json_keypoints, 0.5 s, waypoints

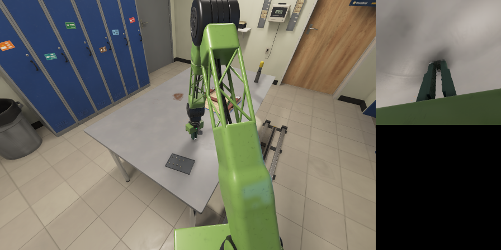R 715 83 -3, 0 0 -100, -52 85 0, 13. Base. Head -5 42. Camera 23 187 748, 74 -7 -67, -9 -100 0
{"arm": {"points": [715.4, 83.1, 117.0, 723.7, 69.1, -3.0, 706.6, 97.1, -3.0]}, "base": [0.0, 0.0, 0.000], "head": [-0.089, 0.733]}

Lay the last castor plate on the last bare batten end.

{"arm": {"points": [716.1, 83.0, 115.9, 720.4, 74.6, -4.2, 710.0, 91.6, -4.1]}, "base": [-0.4, 0.3, 0.000], "head": [-0.086, 0.734]}
